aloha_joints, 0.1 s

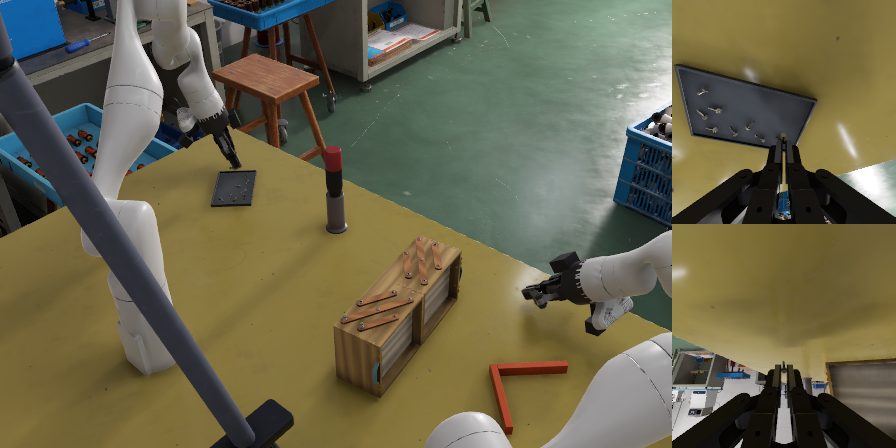R joints -32 70 -52 93 -1 28 91, 597 -128 48, 10 74 -67, -99 14 0, 6. L joints -36 50 13 81 -34 51 98, 542 668 58, 23 -15 -96, 53 85 0, 3. Camera -348 -544 945, 57 56 -60, 68 -73 -4
[-0.627, 0.873, 0.231, 1.411, -0.590, 0.896, 1.715, 0.03, -0.551, 1.217, -0.906, 1.619, -0.019, 0.490, 1.583, 0.07]

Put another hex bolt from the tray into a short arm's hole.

[-0.627, 0.873, 0.230, 1.411, -0.590, 0.896, 1.715, 0.04, -0.548, 1.236, -0.897, 1.618, -0.011, 0.473, 1.590, 0.04]
